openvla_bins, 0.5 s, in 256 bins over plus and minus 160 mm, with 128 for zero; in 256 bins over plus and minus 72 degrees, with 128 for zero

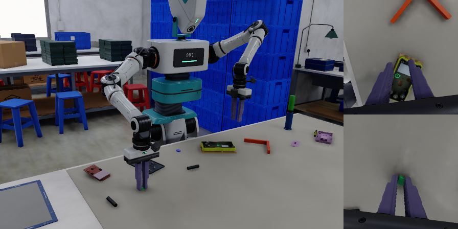R -117 280 1162, -2 95 30, -83 15 -54, 14. L 337 20 1544, -2 95 31, 56 27 -78, 32. Base. Camera 1401, 3 -95 -31

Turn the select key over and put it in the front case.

129 120 126 127 127 127 26 125 131 125 123 126 135 64 128 128 128
